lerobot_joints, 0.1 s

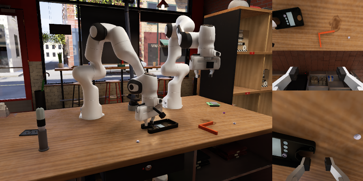R joints 24 22 6 134 -5 24 11, 501 -97 71, 0 0 -100, 40 -92 0, 30. L joints 9 -6 6 125 1 61 14, 557 232 338, 0 0 -100, 0 100 0, 80. Camera 1410 -542 451, -91 36 -18, 37 93 0
{"right_j1.pos": 24.4, "right_j2.pos": 22.2, "right_j3.pos": 5.7, "right_j4.pos": 133.9, "right_j5.pos": -5.3, "right_j6.pos": 24.3, "right_j7.pos": 11.3, "right_grip.pos": 38, "left_j1.pos": 8.7, "left_j2.pos": -6.2, "left_j3.pos": 5.6, "left_j4.pos": 124.8, "left_j5.pos": 0.7, "left_j6.pos": 61.3, "left_j7.pos": 13.9, "left_grip.pos": 100}

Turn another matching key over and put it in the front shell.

{"right_j1.pos": 18.8, "right_j2.pos": 24.5, "right_j3.pos": 5.8, "right_j4.pos": 131.1, "right_j5.pos": -6.4, "right_j6.pos": 24.4, "right_j7.pos": 0.8, "right_grip.pos": 38, "left_j1.pos": 8.7, "left_j2.pos": -6.1, "left_j3.pos": 5.6, "left_j4.pos": 124.7, "left_j5.pos": 0.7, "left_j6.pos": 61.3, "left_j7.pos": 13.9, "left_grip.pos": 100}
